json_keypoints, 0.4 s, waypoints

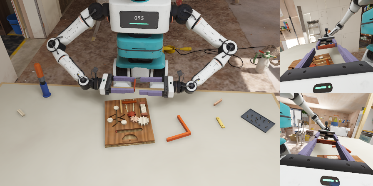R 359 -23 150, 0 100 0, 100 0 0, 85. L 360 29 148, 0 -100 0, -100 0 0, 99. Base. Camera 1364 76 975, -75 -4 -66, -6 100 0
{"right": {"points": [359.0, -143.2, 150.2, 306.5, -23.2, 149.9, 411.4, -23.1, 149.7]}, "left": {"points": [359.4, 149.5, 148.8, 300.2, 29.4, 148.1, 419.2, 29.6, 148.4]}, "base": [0.0, 0.0, 0.000]}

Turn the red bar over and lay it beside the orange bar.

{"right": {"points": [358.7, -132.9, 152.1, 307.8, -13.0, 151.7, 409.1, -12.8, 151.8]}, "left": {"points": [360.2, 149.3, 149.4, 300.1, 29.6, 147.9, 419.1, 29.0, 148.6]}, "base": [0.2, 0.0, 0.000]}
